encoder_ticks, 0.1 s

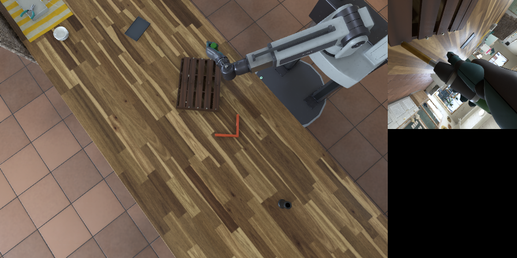R joints 23 74 90 -74 -78 2, 466 -409 167, -77 -62 -14, 62 -71 -33, 0, tips 65 97 78, 21 43 87, 5 34 82, -11 34 77, -28 41 73. Torso joints 663. Base. Camera 1005 122 1434, -11 -17 -98, -79 61 -2
2308,2890,90,1201,1161,2070,0,65,97,78,21,43,87,5,34,82,-11,34,77,-28,41,73,663,0,0,2048

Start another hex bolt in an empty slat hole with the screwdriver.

2307,2891,114,1211,1134,1987,0,65,95,79,21,40,81,5,34,74,-11,34,72,-27,41,72,663,0,0,2048
